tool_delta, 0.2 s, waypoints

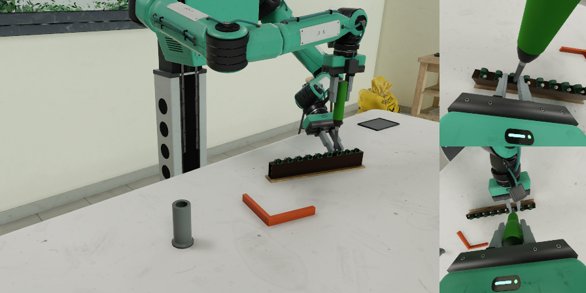R 347 277 1098, -1 100 1, 94 0 33, 34. L 352 435 1097, 27 57 -77, -94 0 -33, 23. Base. Camera 500, 0 36 93, 100 0 0

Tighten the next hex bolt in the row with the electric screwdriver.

R500500507500500500491 L498500502500499500500 B500500500
